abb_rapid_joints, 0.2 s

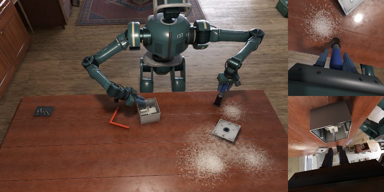R joints 50 61 -52 104 -61 75 112, 409 -174 155, -14 75 -64, -98 -18 0, 20. L joints 111 81 -111 127 -88 88 45, 338 333 155, 0 0 -100, -1 -100 0, 48. Torso joints 342. Base. Camera 1181 -189 1121, -64 2 -77, 4 100 -1
T_ROB_R: MoveAbsJ [50.4,60.7,-51.9,103.9,-61.1,75.1,112.0], vmax, fine, tool0;
T_ROB_R: g_MoveTo 19.8;
T_ROB_L: MoveAbsJ [110.5,81.5,-110.6,127.3,-87.6,88.1,44.6], vmax, fine, tool0;
T_ROB_L: g_MoveTo 47.7;
Set_torso [342.1];
Set_base [0.0,0.0,0.0];

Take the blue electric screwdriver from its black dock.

T_ROB_R: MoveAbsJ [50.3,60.7,-51.9,103.9,-61.0,75.1,111.9], vmax, fine, tool0;
T_ROB_L: g_MoveTo 7.7;
Set_base [0.0,-0.1,0.0];
